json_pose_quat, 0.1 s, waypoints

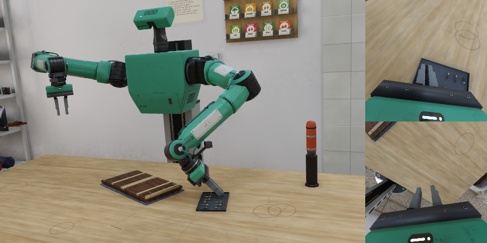R 482 -292 272, -1 0 -100, 70 -71 -1, 24. L 599 472 19, -26 61 -75, 92 39 0, 6. Base. Camera 1797 937 528, -88 -43 -19, -42 90 -8
{"right": {"position": [0.482, -0.292, 0.272], "rotation": [0.003, -0.925, -0.379, 0.002], "gripper": 0.024}, "left": {"position": [0.599, 0.472, 0.019], "rotation": [0.294, -0.518, -0.780, -0.194], "gripper": 0.006}, "base": [0.000, 0.000, 0.000]}

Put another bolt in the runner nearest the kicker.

{"right": {"position": [0.481, -0.292, 0.272], "rotation": [0.006, -0.925, -0.381, 0.002]}, "left": {"position": [0.599, 0.467, 0.039], "rotation": [0.293, -0.520, -0.778, -0.195], "gripper": 0.000}}
